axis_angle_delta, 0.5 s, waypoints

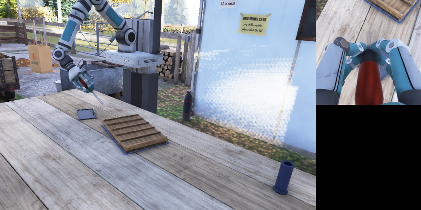R 487 165 909, -28 67 -69, 72 -33 -61, 20, tips 0 -19 145, 18 -5 145, 11 15 145, -10 14 145, -16 -6 146. Base. Camera 1209 1268 1293, -73 -59 -34, -65 76 5

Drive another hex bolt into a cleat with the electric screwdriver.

position: -2.4 -11.7 -2.3; rotation: 0.42 0.11 -0.90 31.0; gripper: 0.6; thumb: 0.3 2.0 -1.3; index: -3.0 1.4 -2.4; middle: -1.5 -2.5 -2.0; ring: 1.8 -2.3 -2.2; little: 2.3 0.7 -1.6
base: 0.0 0.0 0.0
